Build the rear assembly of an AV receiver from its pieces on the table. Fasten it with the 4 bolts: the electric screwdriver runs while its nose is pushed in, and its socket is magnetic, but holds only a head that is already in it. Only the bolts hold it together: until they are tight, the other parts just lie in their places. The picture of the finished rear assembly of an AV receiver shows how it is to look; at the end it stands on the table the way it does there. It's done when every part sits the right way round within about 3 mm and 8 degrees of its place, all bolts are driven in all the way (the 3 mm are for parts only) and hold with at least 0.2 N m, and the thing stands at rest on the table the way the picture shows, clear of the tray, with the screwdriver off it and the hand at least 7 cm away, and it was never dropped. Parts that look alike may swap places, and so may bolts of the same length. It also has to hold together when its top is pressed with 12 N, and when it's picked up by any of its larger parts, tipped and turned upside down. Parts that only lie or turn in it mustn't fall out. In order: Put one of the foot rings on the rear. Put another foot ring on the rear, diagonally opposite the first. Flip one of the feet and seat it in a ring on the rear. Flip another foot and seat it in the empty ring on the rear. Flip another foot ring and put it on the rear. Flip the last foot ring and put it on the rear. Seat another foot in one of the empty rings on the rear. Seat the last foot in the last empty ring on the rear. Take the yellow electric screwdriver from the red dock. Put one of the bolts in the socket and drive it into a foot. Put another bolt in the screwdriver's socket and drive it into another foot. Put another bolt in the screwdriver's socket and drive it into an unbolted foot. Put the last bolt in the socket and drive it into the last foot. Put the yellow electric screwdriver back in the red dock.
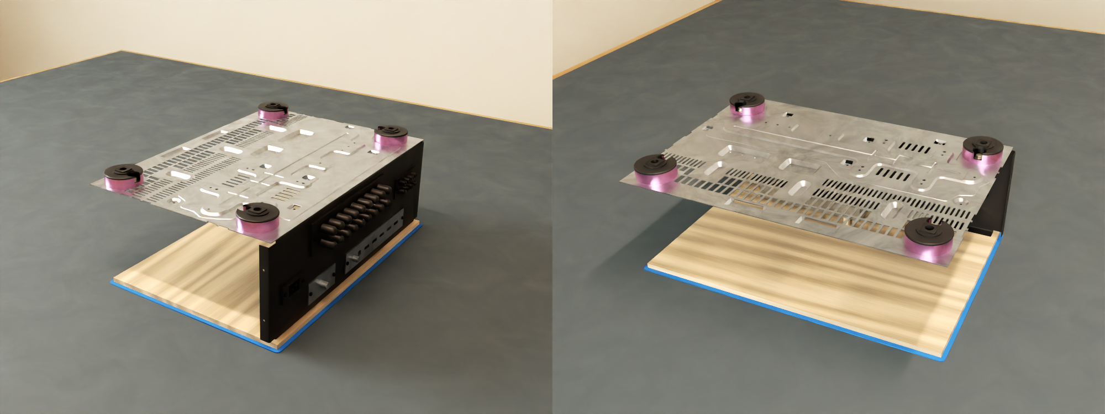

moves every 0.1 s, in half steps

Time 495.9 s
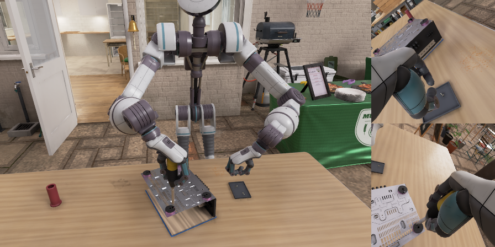C525 R488631425494600504592507461024t521534652i534577654m509580653e423608527 L562676487500600504599499513000t524455633i527428636m509446592e650615577

L502482502500462500500
L504484503500462502500
L503484505500460502500
L505484505500460502500
L505486507500460500500
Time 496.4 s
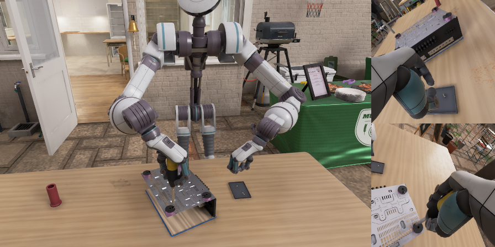C525 R488630424494600504592507461024t521534652i534577654m509580653e423608527 L562672487499600504590500543000t524455633i527428636m509446592e654615585

L505488505500460500500
L507494507500460500500
L509500508502462500500
L507506507500462500500
L505510505500460502500
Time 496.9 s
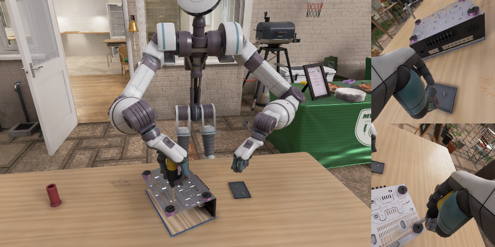C525 R488630425494600504592507461024t521534652i534577654m509580653e423608527 L564670489497600505571499571000t524455633i527428636m509446592e656617593

L505516507500460502500
L503516505500460500500
L503516505500460500500
L501518504500460500500
L501518504500462500500
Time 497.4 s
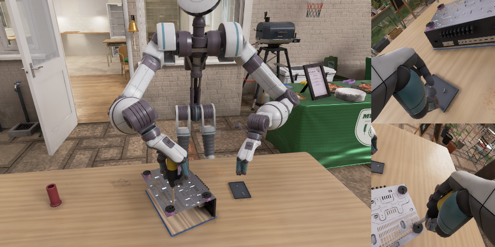C525 R488630425494600504592507461024t521534652i534577654m509580653e423608527 L565674490493600504542499591000t524455633i527428636m509446592e652624601

L501518504500462498500e472534521
L504518503500460498500
L502520502500460500500
L501520504500460500500
L501520504498460500500
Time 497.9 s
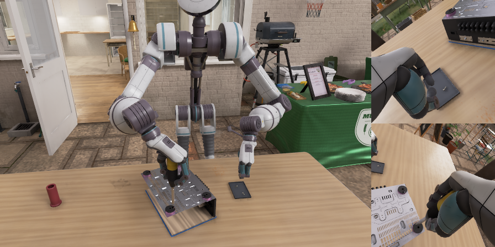C525 R488630425494600504592507461024t521534652i534577654m509580653e423608527 L565679491491600502505499600000t524455633i527428636m509446592e644634606

L501518504498460498500
L499518504500460498500
L498518502500460498500
L500520502500460500500e450532509
L500520502500462500500
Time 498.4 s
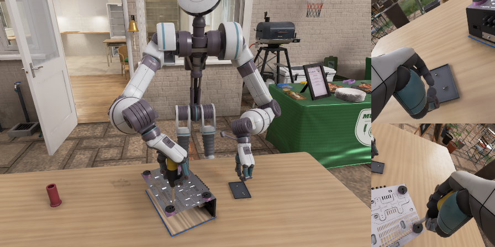C525 R488630425494600504592507461024t521534652i534577654m509580653e423607527 L566683491490599498471499596000t524455633i527428636m509446592e632643611

L500518502500462498500
L499520504500460498500
R500498500 L499518504500462498500
L499516504500466498500
L498514502500472498500
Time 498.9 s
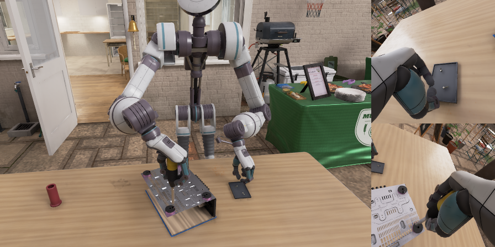C525 R488630424494600504592507461024t521534652i534577654m509580653e423607527 L566687491491599495441499581000t524455633i527428636m509446592e618650612

L498510500500480500500
L498506500500490500500
L500502500500496498500
hold
hold
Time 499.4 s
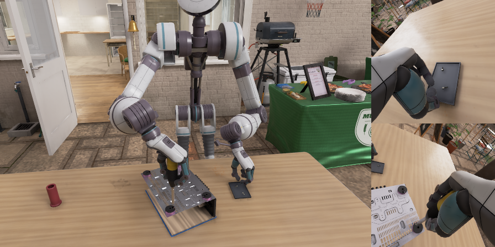C525 R488630424494600504592507461024t521534652i534577654m509580653e423607527 L566689491492599494434499575000t524455633i527428636m509446592e614652612

hold
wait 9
L496502497
L489506492500502500500
L482510487e493500484
L476514484500504502500
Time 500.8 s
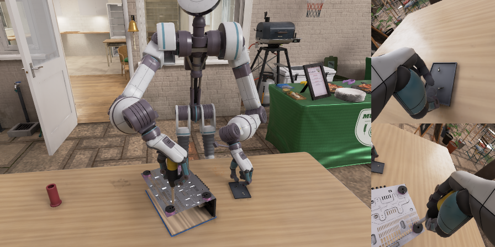C525 R488630424494600504592507461024t521534652i534577654m509580653e423607527 L563690489492599494435499576000t524455633i527428636m509446592e612652611

L476516484502504502500
L482518487
L489512492500502500500
L496508497
hold
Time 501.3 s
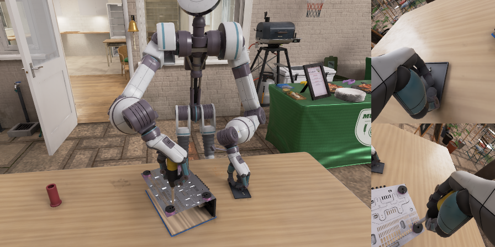C525 R488630424494600504592507461024t521534652i534577654m509580653e423607527 L560693487491599495437498577000t524455633i527428636m509446592e610652608

hold
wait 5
L500502500
L500506500
L500506500
L500506502
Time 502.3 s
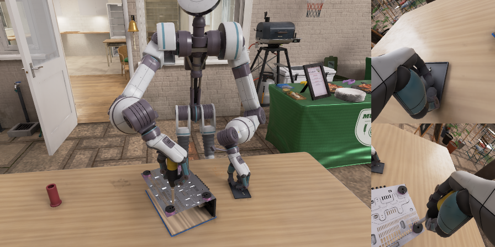C525 R488630424494600504592507461024t521534652i534577654m509580653e423607527 L560694487491599494436499577000t524455633i527428635m509446592e610652608

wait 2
Lt500498499i500502499m500500499
Lt501496499i501504499m500500496
Lt501495498i501505498
Lm500500496
L500504500t500497499m500500496
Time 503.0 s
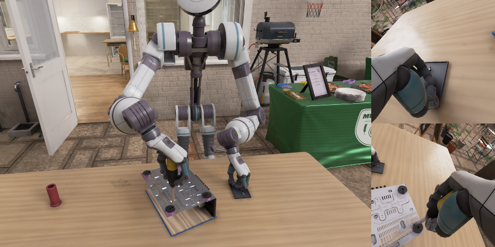C525 R488630424494600504592507461024t521534652i534577654m509580653e423607527 L560694487491599495436498577000t525451631i528433633m509445588e610653608

Li500502500m500500496
Lm500500496
L500504502t500500501i500500501m500500496
hold
Lm500500499
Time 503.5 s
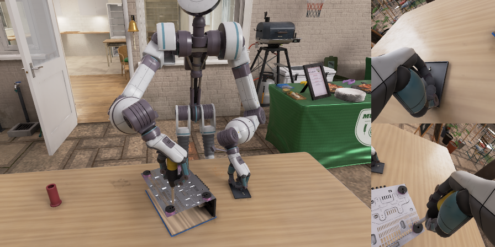C525 R488630424494600504592507461024t521534652i534577654m509580653e423607527 L560694487491599494436499577000t525450631i528433633m509445582e610653608

Lm500500501
Lm500500502
hold
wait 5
Le337554573
hold
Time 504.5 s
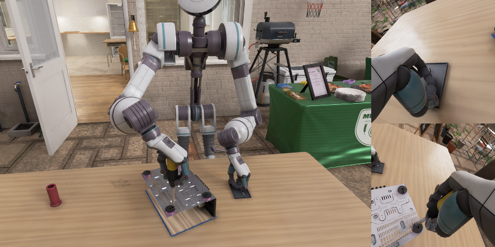C525 R488630424494600504592507461024t521534652i534577654m509580653e423607527 L559694486490599494437498578000t525450631i528433633m509445584e605655611

Lt500499500i500501500
hold
L504504499
hold
hold
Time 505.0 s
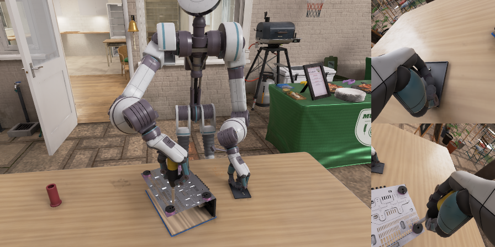C525 R488630424494600504592507461024t521534652i534577654m509580653e423607527 L560694487491599494437498577000t525450632i528433633m509445584e589659617

L500506500
hold
hold
hold
hold
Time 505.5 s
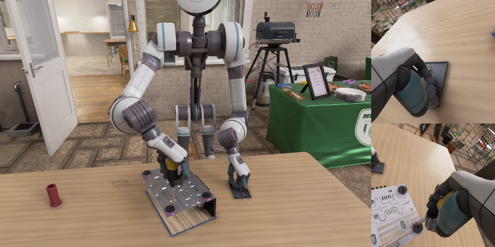C525 R488630425494600503592507461024t521534652i534577654m509580653e423607527 L560694487491599494436499577000t524450632i528433633m509445584e589659617

Le452508518
hold
L500504502
L502500502e519498497
L500492502e530496491
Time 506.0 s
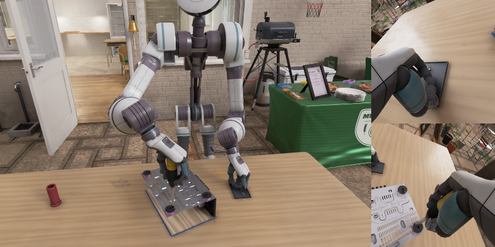C525 R488630424494600504592507461024t521534652i534577654m509580653e423607527 L560694487491599495437499577000t524450632i528433634m509445584e584660619

L502484500e533494487
L502480500t500499500i500501500e529494487
L500482500t500498500i500502500m500500499e529492487
L498490502t500497499i500503499
Lm500499497e513496494
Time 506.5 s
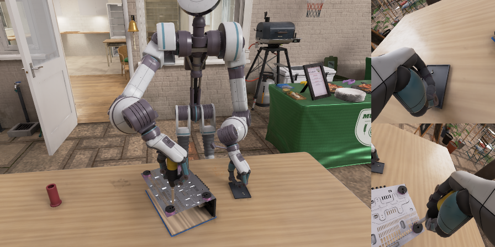C525 R488630424494600503592507461024t521534652i534577654m509580653e423607527 L560690487491599494436499577000t524450632i528433634m509445583e591659616

Lt501496498i501504498
Lm500499497
hold
Lm500500498
hold
hold
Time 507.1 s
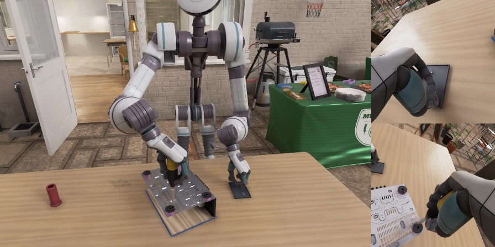C525 R488630424494600503592507461024t521534652i534577654m509580653e423607527 L560690487491599495436498577000t524450632i528434634m509444579e592658616

L500498500e513498494
L500496502503504496500e525494486
L500492502503506492500
L500486502506508491500
L497484504508510487500
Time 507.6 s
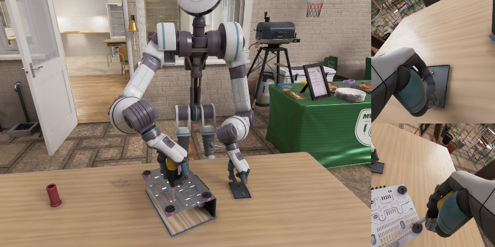C525 R488630424494600503592507461024t521534652i534577654m509580653e423607527 L560689487496600498440499580000t524450632i528434634m509444579e596657613

L497482504509512485500
L498482502507512485500
L499484504507510485500
L499484504509510483500
L499482506509512483500
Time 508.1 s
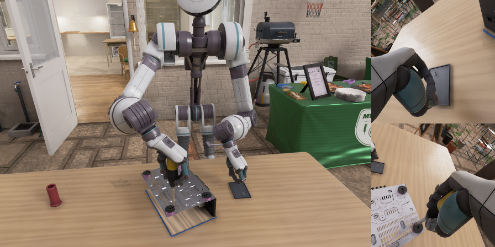C525 R488630424494600504592507461024t521534652i534577654m509580653e423607527 L560684488510599504448502585000t524450632i528434634m509444579e598656608

L497482504507512483500
L497484506507512485500
L497484506507512485500e516492478
L499484506505512483500
L499484508505512483500
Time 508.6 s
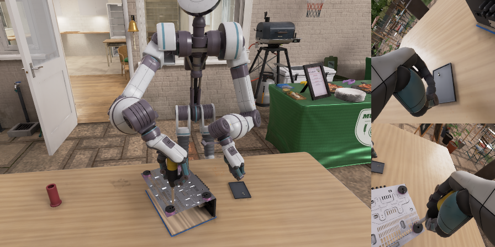C525 R488630424494600504592507461024t521534652i534577654m509580653e423607527 L560680490525597507458505591000t524450632i528434634m509444579e601654602

L497482508505512485500
L499482508505510485500
L499486508505510483500
L499486508505512483500
L499484508505512485500
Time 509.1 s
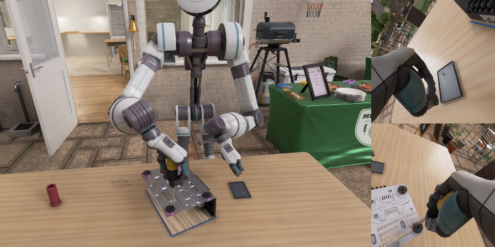C525 R488630424494600504592507461024t521534652i534577654m509580653e423607527 L561676492538592507467506594000t524450632i528434634m509444579e603653599

L498486510503512484500
L500486510503510484500
L500488510503510482500
L500486510503510484500
L498488512501512484500
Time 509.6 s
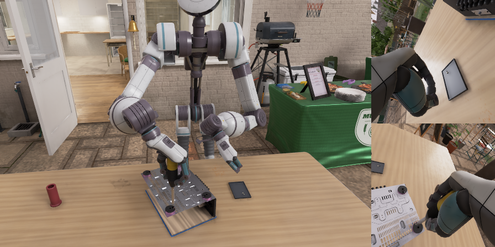C525 R488630424494600504592507461024t521534652i534577654m509580653e423607527 L561672494552585505478508597000t524450632i528434634m509444579e606651596

L500488512501512484500
L500488512501510482500e518490491
L502488513501510484500
L500488514501510484500
L500490514501510484500
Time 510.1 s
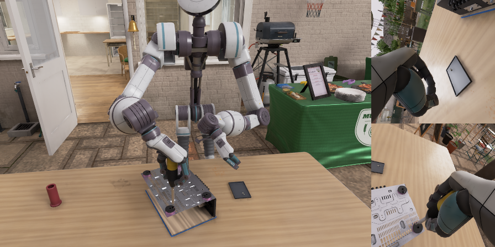C525 R488630424494600504592507461024t521534652i534577654m509580653e423607527 L561669497564577499489510599000t524450632i528434634m509444579e611649595

L500490514501510484500e510498504
L502490514501510484500e504502511
L501492516501510484500e501506518
R502496502 L499494516499510484500e500506520
R507488507 L500494514498510486500e502506521
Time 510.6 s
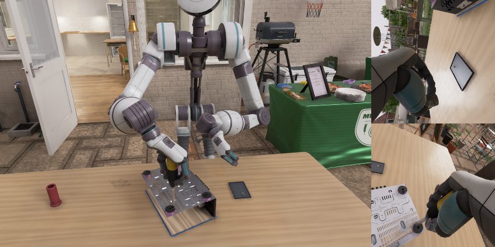C525 R488630425494600504592507461024t521534652i534577654m509580653e423607527 L562666501574567493499512599000t524450632i528434634m509444579e612649598

R516478515500498502500 L499494516498510486500e504506523
R528464527502496502500 L501494516499510484500e504506525
R544450538503494505500 L501492516497512483500e504506525
R558438553505492505500 L503494517497512485500e505504527
R568440563507492505500m499484494 L503498519497510485500
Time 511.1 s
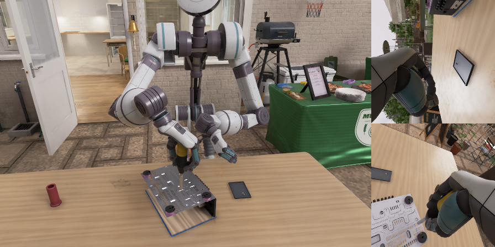C525 R498620434491599505593510465024t521534652i534577654m509580653e424606525 L563664504581557484510513599000t524450632i528434634m509444579e613651604

R573442570507492505500 L503496517497510485500e513500519
R574450574507492505500 L501496516497510483500
R578460579507490505500 L501498518497510483500
R580462579505490505500 L501496516495510485500
R581468581505490505500 L503498517496510487500
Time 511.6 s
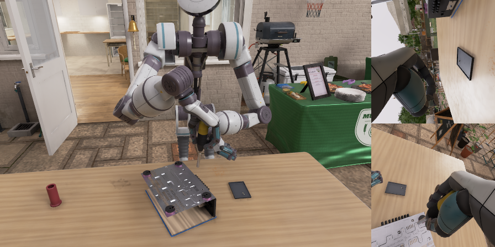C525 R516609453485599509595516473024t521534652i534577654m508580654e431606522 L563663508586545475521515597000t524450632i528434634m509444579e617650607

R583478580507492505500e531494485 L505500519497510485500
R585484582507492505500e525484482 L505498517497510485500
R583488580507492505500e516472478 L503500517495510485500
R585494582507490505500e520476479 L503500517494510487500
R583502582507490505500 L503502519494510487500
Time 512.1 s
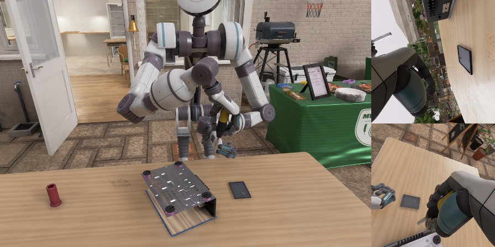C525 R537606473479597512596523481024t521534652i534577654m508580654e437602518 L564662512588533466531515594000t524450632i528434634m509444579e623647610

R583508584505492505500e544502490 L505500519494510487500
R585514584505492505500e537488486 L505500517494510487500
R583518582505492505500 L505500517494510487500
R581524579505492505500 L503502517494508487500
R580534579505492505500 L501504516496508487500
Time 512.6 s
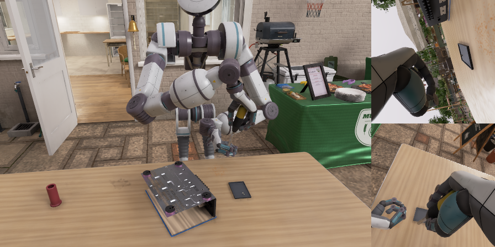C525 R555611492473595514595528488024t521534652i534577654m508580654e449601515 L565662516588522458540516590000t524450632i528434634m509444579e629645613

R576538576505490505500 L504502513496506489500
R572544574503490505500e548500494 L505500507495506493500
R567552567503492505500e533484487 L501502504497504495500
R556550550503494505500e520468479 L500500502
R542544538504496503500e518480489
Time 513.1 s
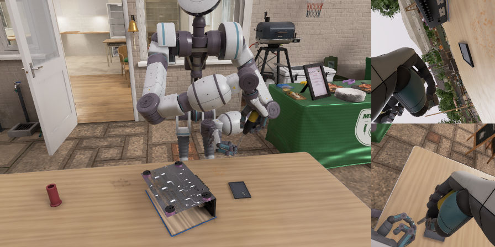C525 R574624510466593515594535497024t521534652i534577654m508580654e461601513 L565662517587515453545516588000t524450632i528434634m509444579e632644614

R524532523502498500500
R512522512
R504512503
R500506500
hold
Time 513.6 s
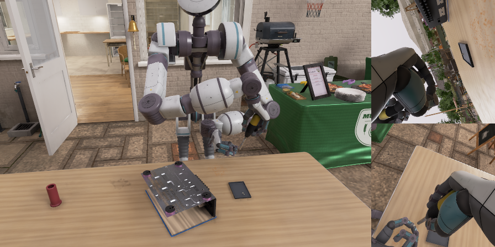C525 R576628512466593515594535498024t521534652i534577654m508580654e463601514 L565662517587515453544516588000t524450632i528434634m509444579e632643614

hold
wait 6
Rm500484493
hold
R500498502
R497500504
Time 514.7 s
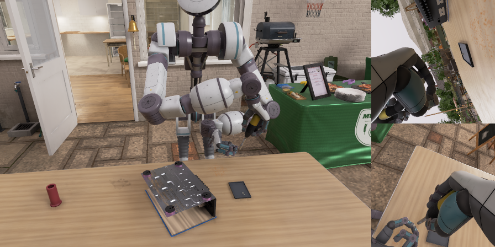C525 R576629512466593515594534498024t521534652i534577654m509580654e462601514 L565662517587515453544516588000t524450632i528434634m509444579e632643614

R493502507
R488502508
R488504512
R490506508
R495506505m499483493
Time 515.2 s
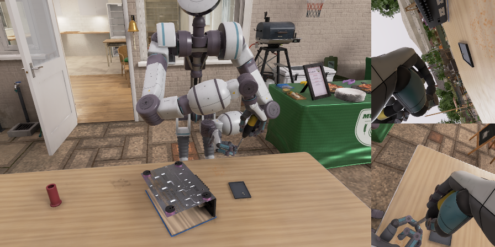C525 R573630514466593515594534498024t521534652i534577654m509580654e460603515 L565662517587515453544516588000t524450632i528434634m509444579e632643614

R498504502 L500498500
R500504500
R500502500
Rm500484493
hold
Rt502531490
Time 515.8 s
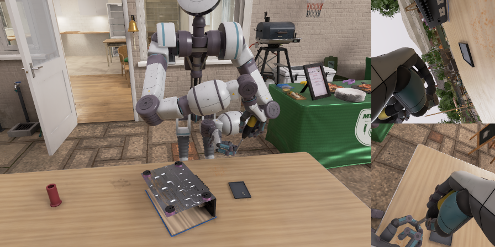C525 R573631514466593515594534498024t521534652i534577654m508580654e459603515 L565662517587515453544516588000t524450632i528434634m509444579e632643614

hold
hold
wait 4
R502500500
hold
R500498500
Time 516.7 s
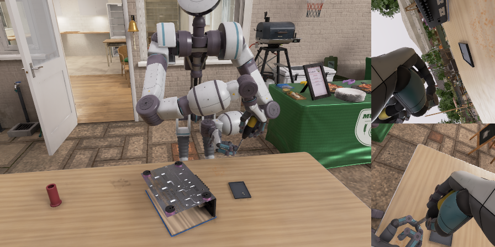C525 R573632514466593516594534498024t521534653i534577654m508580654e459603515 L565662517587515453544516588000t524450632i528434634m509444579e632643614

hold
R500498500
R500500500
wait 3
R500498500
R500500500
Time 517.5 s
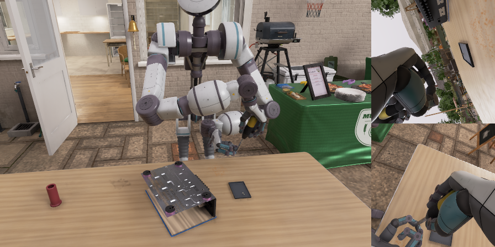C525 R573632514466593515594534498024t521534653i534577654m508580654e459603515 L565662517587515453544516588000t524450632i528434634m509444579e632643614

hold
hold
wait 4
R498500502
hold
R495498503498500498500
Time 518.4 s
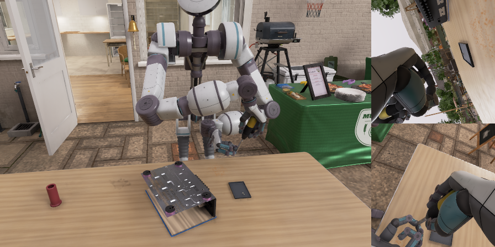C525 R573632514466593515594534498024t521534653i534577654m508580654e459604515 L565662517587515453544516588000t524450632i528434634m509444579e632643614

R491494506495500493500
R486496508496494489500
R486500508500484490500
R493500505503476492500
R495500503503474492500 L500500500
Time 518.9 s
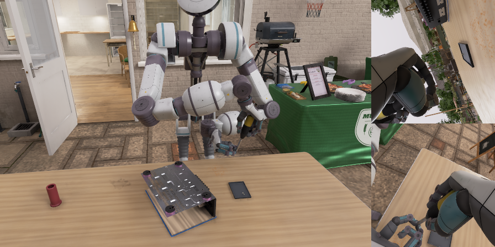C525 R571632516472595511596528506024t521534653i534577654m508580654e454605517 L565662517587515453544516588000t525450633i528434634m509444579e631644614

R496500501505470493500
R496500501509460494500
R498498500507474497500
R500498500496518501500
R500500500489558506500
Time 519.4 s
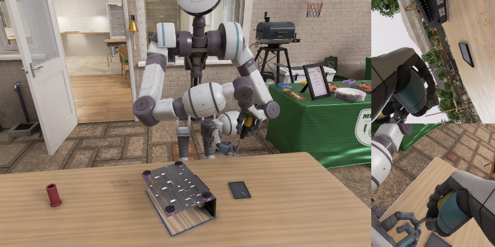C525 R570632516473596510594524523024t521534653i534577654m508580654e454605516 L565662517587515453544516588000t525450633i528434634m509444579e631644614

R500500500484576507500m500483493
R502498498484580509500
R502498500482580509500
R502500500482580509500
R502500500482578509500
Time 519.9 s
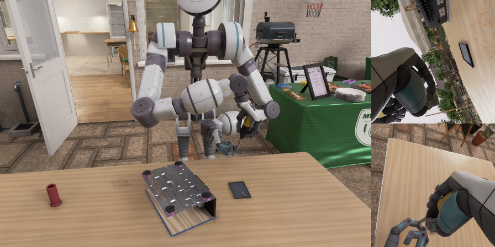C525 R571632515474596515585530456024t521534653i534577654m508580654e453608518 L565662517587515453544516588000t525450633i528434634m509444579e631644614

R500498500483570507500
R496496501486556502500
R493496503488542498500
R493498503490536498500
R493498503490534498500 Lt501498499i500501500m500500501
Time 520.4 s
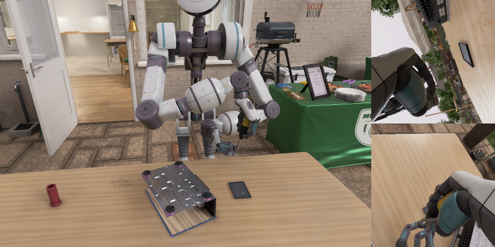C525 R570632516480597515555524420024t521534653i534577654m508580654e457612521 L565662517587515453544516588000t525450633i528434634m509444579e631644614

R491498505490530496500 Lm500501503
R489498504491526494500 Lm500501504
R489500506491524494500 Lt500498499
R487500506491524492500 Lm500500502
R486500508492522490500 Li500502499
